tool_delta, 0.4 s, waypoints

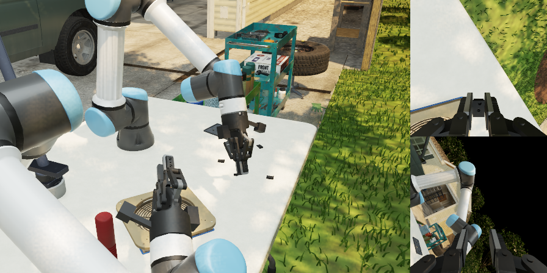R -75 409 678, -13 -44 89, 40 -84 -36, 28. L 108 565 971, 15 89 -44, 44 -46 -77, 15. Camera 732, 0 44 90, 100 -1 0

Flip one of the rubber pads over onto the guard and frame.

R422464499499499476502 L428556468467490511486
